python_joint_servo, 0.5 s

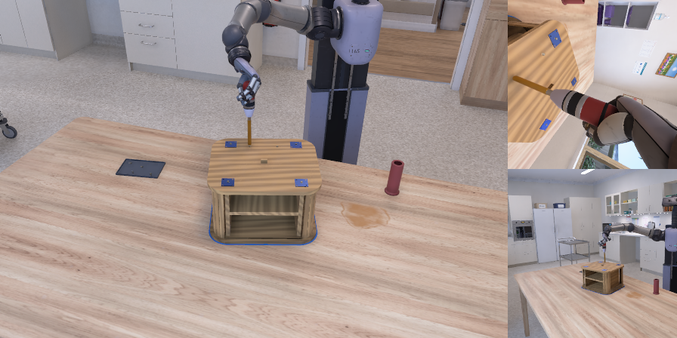R joints 139 63 28 60 -29 -37 -106, 615 -501 354, 61 -44 -66, 58 82 -1, 0, tips 16 43 100, 17 47 106, 4 36 100, -11 40 102. Torso joints 782. Base. Camera 1776 -608 912, -82 10 -56, 12 99 1
arm.servo_j([2.431, 1.098, 0.489, 1.043, -0.510, -0.647, -1.853])
arm.gripper.move(0.000)
arm.move_thumb(0.016, 0.043, 0.100)
arm.move_index(0.017, 0.047, 0.106)
arm.move_middle(0.004, 0.036, 0.100)
arm.move_ring(-0.011, 0.040, 0.102)
torso.move(0.782)
base.move(0.000, 0.000, 0.000)

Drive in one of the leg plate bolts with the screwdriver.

arm.servo_j([2.583, 1.022, 0.215, 1.067, -0.640, -0.485, -1.492])
arm.move_thumb(0.023, 0.067, 0.084)
arm.move_index(0.016, 0.017, 0.089)
arm.move_middle(0.004, 0.036, 0.099)
